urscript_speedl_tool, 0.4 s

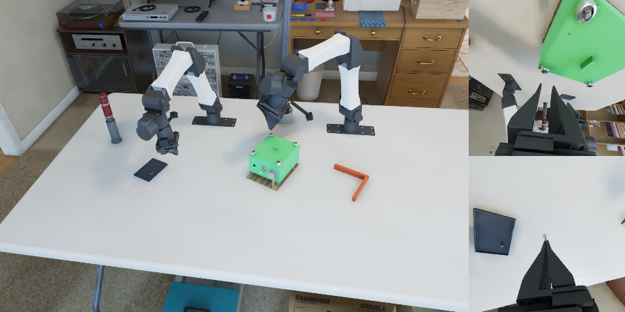R -266 892 1114, 19 98 -10, 98 -18 3, 1. L 98 823 1161, -48 86 16, -37 -3 -93, 20. Camera 979, -3 64 77, 100 5 0

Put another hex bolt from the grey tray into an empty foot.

speedl(in_tool([-0.045, 0.214, -0.042, -0.48, -0.08, 0.86]), a=5) # right
rq_move(255) # right
speedl(in_tool([-0.010, 0.072, -0.173, -0.78, -0.53, -0.33]), a=5) # left
rq_move(187) # left
